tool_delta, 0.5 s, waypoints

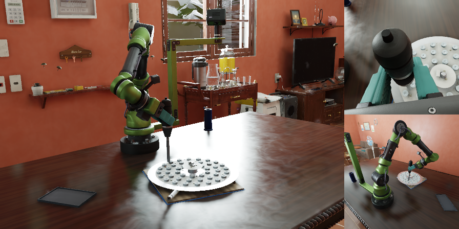R -30 275 1188, 59 61 53, 67 -1 -74, 36. Camera 1228, -1 21 98, 100 3 0

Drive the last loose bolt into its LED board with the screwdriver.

R478481471495522484490
